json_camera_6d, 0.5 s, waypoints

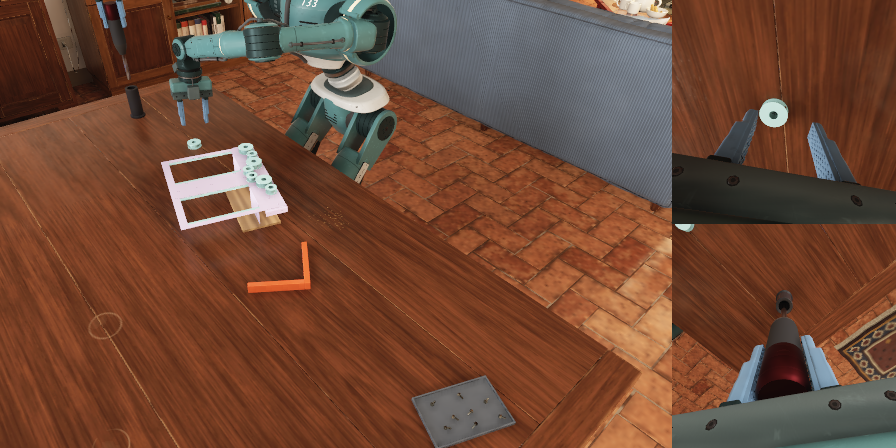R -648 -590 1470, -2 77 64, -98 11 -16, 38. L -420 -310 1490, -6 83 56, 91 -18 36, 56. Base. Camera 1554, 2 -77 -64
{"right": {"position": [-0.648, -0.590, 1.470], "rotation": [0.194, 0.630, -0.752, -0.981, 0.110, -0.160], "gripper": 0.038}, "left": {"position": [-0.420, -0.310, 1.490], "rotation": [-0.404, -0.531, 0.745, 0.913, -0.184, 0.364], "gripper": 0.056}, "base": [0.000, 0.000, 0.000]}

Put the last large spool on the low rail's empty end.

{"right": {"position": [-0.647, -0.591, 1.469], "rotation": [0.194, 0.626, -0.756, -0.981, 0.108, -0.162], "gripper": 0.028}, "left": {"position": [-0.429, -0.282, 1.486], "rotation": [-0.989, -0.118, 0.094, 0.146, -0.588, 0.795], "gripper": 0.056}, "base": [0.000, 0.000, 0.000]}
